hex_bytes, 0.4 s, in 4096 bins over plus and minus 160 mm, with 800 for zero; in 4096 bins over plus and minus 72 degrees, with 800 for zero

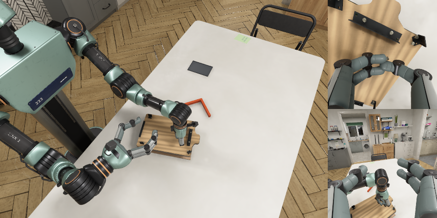R -88 581 318, 69 1 73, 73 2 -69, 56, tips 0 -37 146, 12 36 147, -12 36 147. L 27 968 473, -1 100 3, 15 3 -99, 0, tips 0 4 128, 12 -2 129, -12 -3 129. Base. Camera 1088, -4 83 56, 100 5 0

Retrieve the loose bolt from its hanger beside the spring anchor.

8008008008008008008D780080080080080080080080080070F84A7D07E8807BADFF8800800800800800800800800800800800800
